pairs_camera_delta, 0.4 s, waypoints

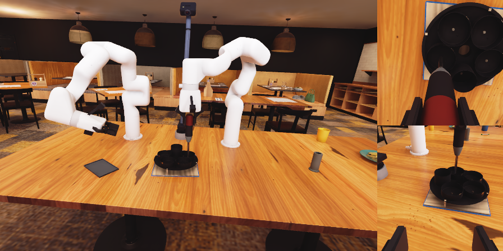R -362 19 915, 90 30 32, 23 30 -92, 68. L 4 -26 919, -3 94 35, -99 1 -12, 37. Camera 488, 4 -95 -30

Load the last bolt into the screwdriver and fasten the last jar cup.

R: position x=+0 y=+0 z=+0 rotation rx=-0.2 ry=-0.1 rz=-0.3 | L: position x=+0 y=+0 z=-1 rotation rx=-0.1 ry=+0.8 rz=+0.3 grip=-37
